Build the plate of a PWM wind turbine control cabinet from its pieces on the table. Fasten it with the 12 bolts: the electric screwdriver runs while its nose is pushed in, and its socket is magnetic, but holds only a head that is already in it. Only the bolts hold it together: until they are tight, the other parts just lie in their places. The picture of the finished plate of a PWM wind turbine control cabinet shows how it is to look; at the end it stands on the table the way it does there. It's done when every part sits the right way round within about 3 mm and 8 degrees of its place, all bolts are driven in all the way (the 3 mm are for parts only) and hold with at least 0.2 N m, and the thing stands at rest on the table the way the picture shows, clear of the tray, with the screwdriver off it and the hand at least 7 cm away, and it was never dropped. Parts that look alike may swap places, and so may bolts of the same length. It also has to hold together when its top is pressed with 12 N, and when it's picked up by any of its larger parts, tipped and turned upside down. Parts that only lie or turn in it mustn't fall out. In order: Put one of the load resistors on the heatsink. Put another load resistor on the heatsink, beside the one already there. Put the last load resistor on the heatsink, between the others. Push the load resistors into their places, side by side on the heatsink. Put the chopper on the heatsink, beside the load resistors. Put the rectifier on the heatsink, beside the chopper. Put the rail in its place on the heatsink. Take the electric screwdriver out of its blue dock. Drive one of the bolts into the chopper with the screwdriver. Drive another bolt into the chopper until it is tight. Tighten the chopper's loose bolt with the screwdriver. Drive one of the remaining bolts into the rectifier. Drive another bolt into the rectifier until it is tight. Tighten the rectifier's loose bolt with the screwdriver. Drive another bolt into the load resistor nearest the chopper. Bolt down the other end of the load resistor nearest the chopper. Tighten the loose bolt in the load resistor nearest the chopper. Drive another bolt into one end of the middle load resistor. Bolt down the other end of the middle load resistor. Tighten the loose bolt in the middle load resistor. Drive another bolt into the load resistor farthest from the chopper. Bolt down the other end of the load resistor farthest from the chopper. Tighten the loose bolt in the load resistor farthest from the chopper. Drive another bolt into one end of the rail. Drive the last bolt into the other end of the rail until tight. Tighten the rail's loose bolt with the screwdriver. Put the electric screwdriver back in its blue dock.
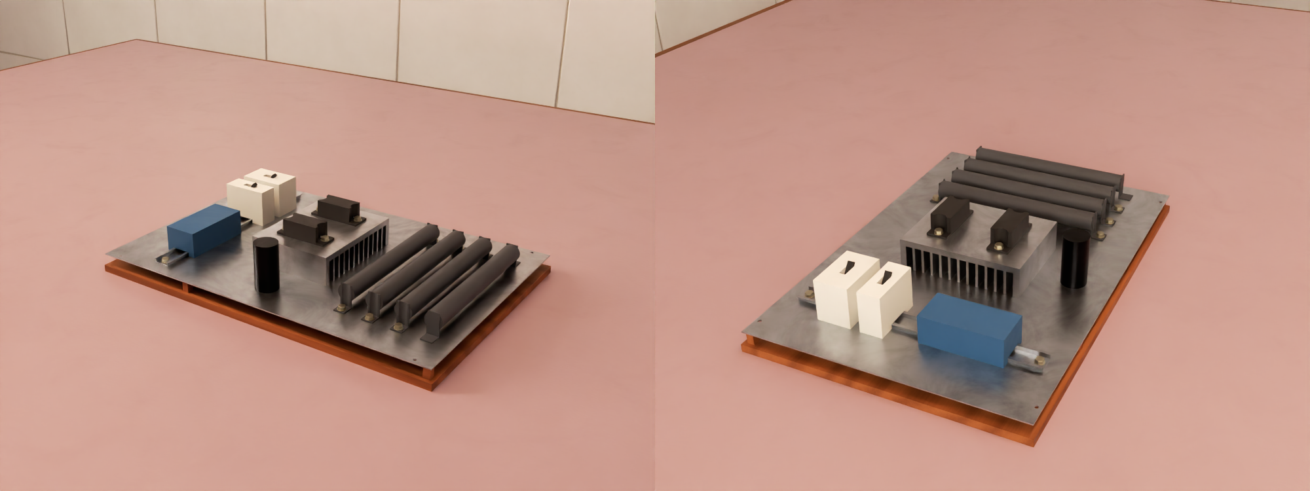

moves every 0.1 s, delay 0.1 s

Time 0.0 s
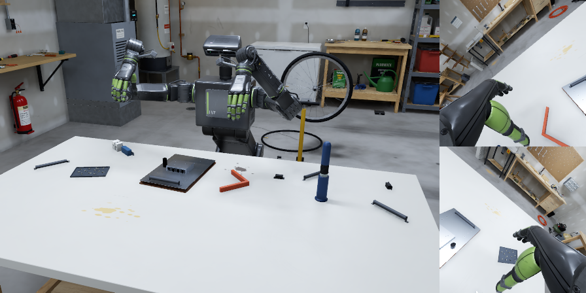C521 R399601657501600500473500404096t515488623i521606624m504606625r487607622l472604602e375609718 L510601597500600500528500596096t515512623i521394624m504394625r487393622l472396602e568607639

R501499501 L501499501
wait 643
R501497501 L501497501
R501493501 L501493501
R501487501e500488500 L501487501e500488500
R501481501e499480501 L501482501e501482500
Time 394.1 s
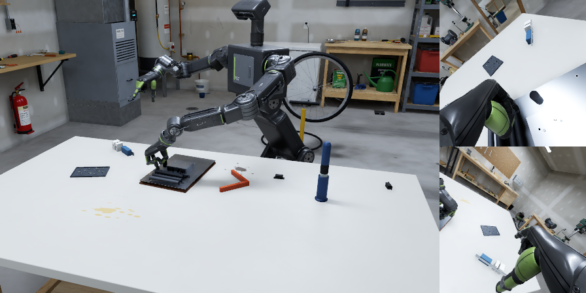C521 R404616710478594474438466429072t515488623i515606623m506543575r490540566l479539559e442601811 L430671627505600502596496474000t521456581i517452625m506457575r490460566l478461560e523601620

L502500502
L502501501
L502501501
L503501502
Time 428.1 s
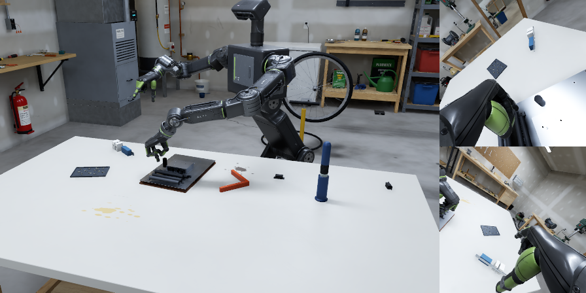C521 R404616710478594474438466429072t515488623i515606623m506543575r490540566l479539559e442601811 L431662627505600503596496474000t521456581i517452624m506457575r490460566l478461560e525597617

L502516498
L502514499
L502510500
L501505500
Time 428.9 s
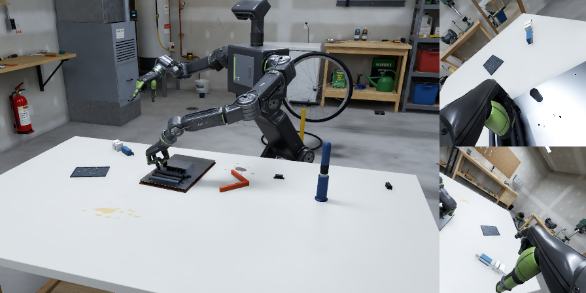C521 R404616710478594474438466429072t515488623i515606623m506543575r490540566l479539559e442601811 L431670626505600503596496474000t521456581i517452624m507457575r490460566l478461560e524601619

L502500502
L502500502
L502500502
L503500502
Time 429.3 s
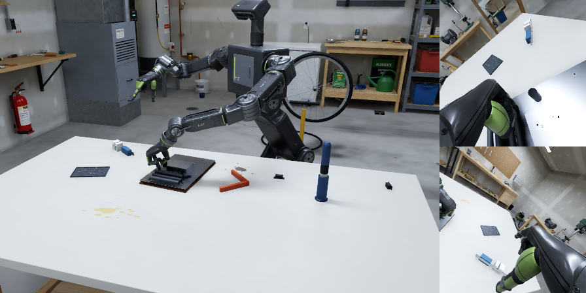C521 R404616710478594474438466429072t515488623i515606623m506543575r490540566l479539559e442601811 L431671626505600503596496474000t521456581i517452624m506457575r490460566l478461560e525602619

L502500502
L502500501
L502500502
L502500502
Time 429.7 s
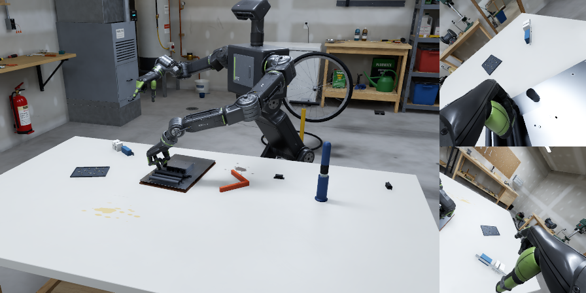C521 R404616710478594474438466429072t515488623i515606623m506543575r490540566l479539559e442601811 L432672627505600503596496474000t521456581i517453624m506457575r490460566l478461560e525602619

L501501501
L501501501
L501500501
hold
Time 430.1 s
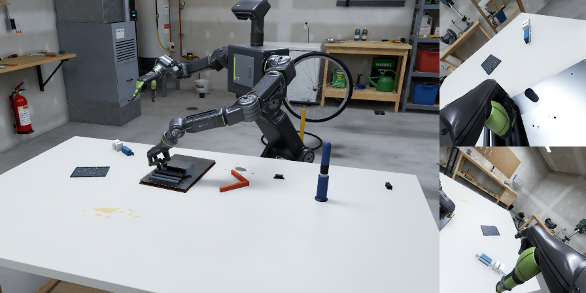C521 R404616710478594474438466429072t515488623i515606623m506543575r490540566l479539559e442601811 L432673628505600503596496474000t521456581i517453624m506457575r490460566l478461560e525603619

hold
L502497500
L502496500
L501494500
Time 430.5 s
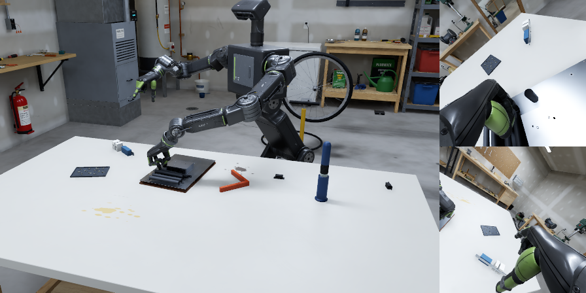C521 R404616710478594474438466429072t515488623i515606623m506543575r490540566l479539559e442601811 L432672628505600503596496474000t521456581i517453624m506457575r490460566l478461560e525603619

L500491500
L500487500e499491498
L500483500
L500481500
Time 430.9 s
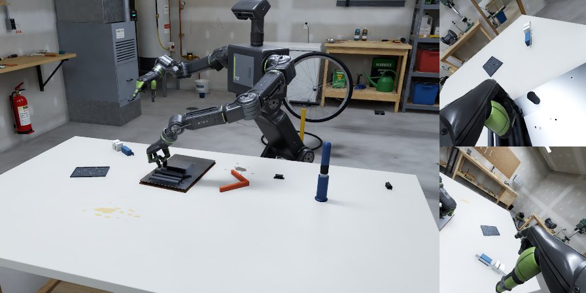C521 R404616710478594474438466429072t515488623i515606623m506543575r490540566l479539559e442601811 L432668628505600503596496474000t521456581i517453624m506457575r490460566l478461560e525600618

L501486501
hold
hold
hold
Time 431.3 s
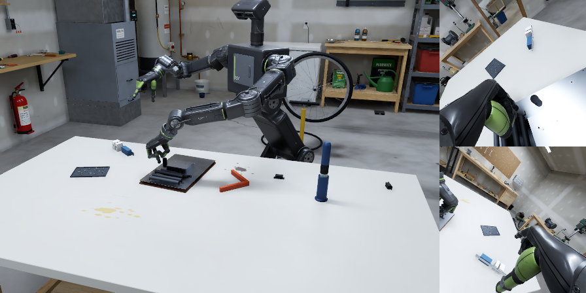C521 R404616710478594474438466429072t515488623i515606623m506543575r490540566l479539559e443601811 L431664628505600503596496474000t521456581i517453624m506457575r490460566l478461560e526597617

L501499500
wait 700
L499499498
L491500491
L485503487
L487508488
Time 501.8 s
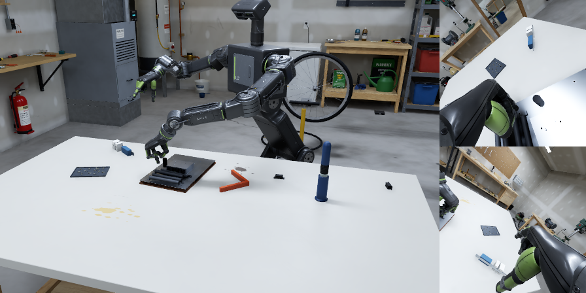C521 R404616710478594474438466429072t515488623i515606623m506543575r490540566l479539559e443601811 L429664626505600503596496474000t521456581i517453624m506457575r490460566l478461560e523598619

L492513491
L497512496
L501508499
L502505500
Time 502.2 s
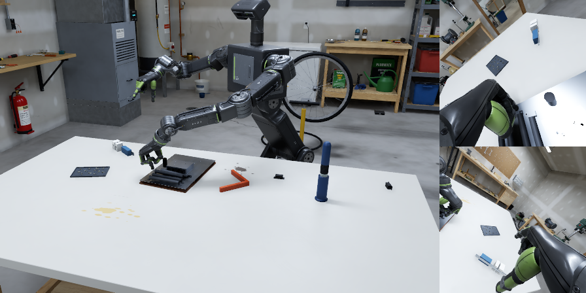C521 R404616710478594474438466429072t515488623i515606623m506543575r490540566l479539559e443601811 L425669623506600503596495474000t521456581i517453624m506457575r490460566l478461560e517601625

L502504500
L503502500
L504500499
L505499499
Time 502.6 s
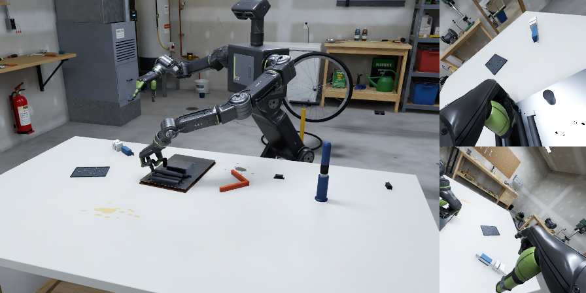C521 R404616710478594474438466429072t515488623i515606623m506543575r490540566l479539559e443601811 L425671622505600503596496474000t521456581i517453624m506457575r490460566l478461560e517602626

L505499499
L505499499
L504498499
L504498499
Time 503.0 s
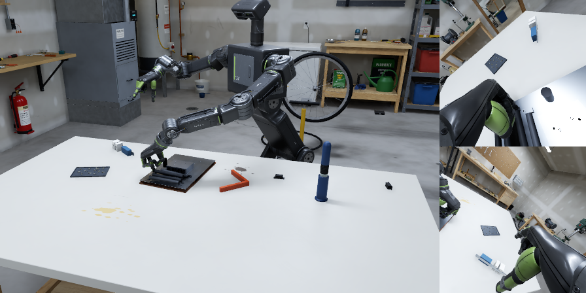C521 R404616710478594474438466429072t515488623i515606623m506543575r490540566l479539559e443601811 L427671622505600503597496474000t521456581i517452624m506457575r490460566l478461560e519602624

L505498498
L505499498
L504499499
L502498500
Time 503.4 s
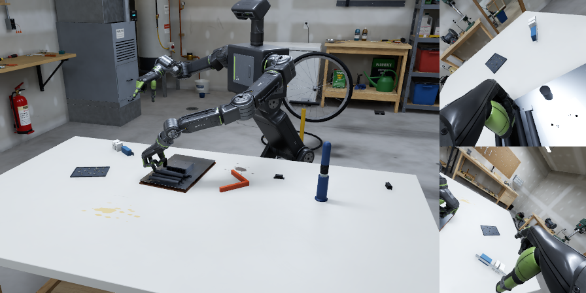C521 R404616710478594474438466429072t515488623i515606623m506543575r490540566l479539559e443601811 L428671621505600503597496474000t521456581i517452625m506457575r490460566l478461560e520602623

L500494501
L499484501
L500476500
L501474500e502485493
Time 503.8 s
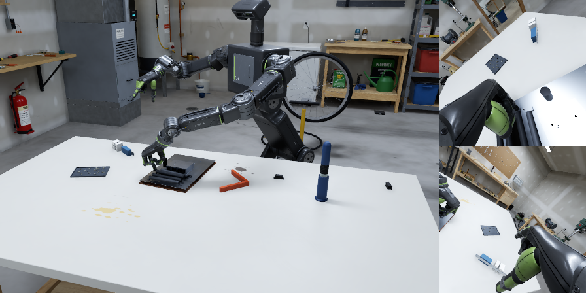C521 R404616710478594474438466429072t515488623i515606623m506543575r490540566l479539559e443601811 L428668622505600503596496474000t521456581i517452624m506457575r490460566l478461560e520601622

L501478501
L501488501
L501496501
hold
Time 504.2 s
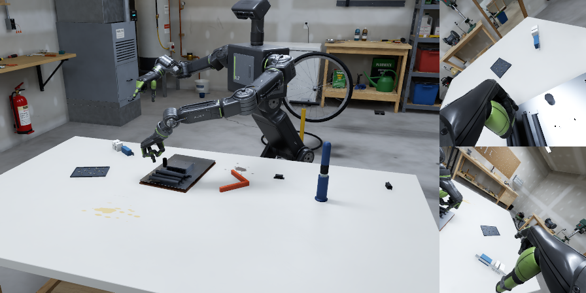C521 R404616710478594474438466429072t515488623i515606623m506543575r490540566l479539559e443601811 L427660622505600503596496474000t521456581i517452624m506457575r490460566l478461560e521596620

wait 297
Lt500500502i500497501
Lt499502517i499482504m499499511
Lt497519537i500468504m498487533
Lt495542540i502453500m499456547l501500500
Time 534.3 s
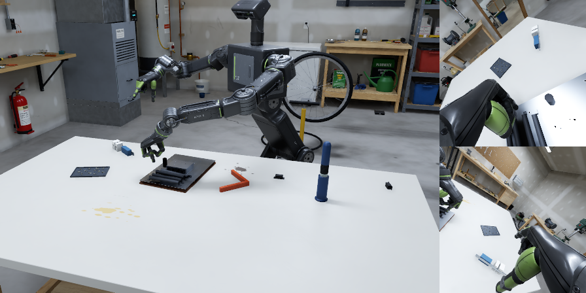C521 R404616710478594474438466429072t515488623i515606623m506543575r490540566l479539559e443601811 L427660622505600503596496474000t521455586i517447626m506457578r490460566l478461560e521596620

Lt495552523i505460497m501443536
Lt498536505i506474495m501453514l501500500
Lt499517498i505489497m501476501
Lt500507498
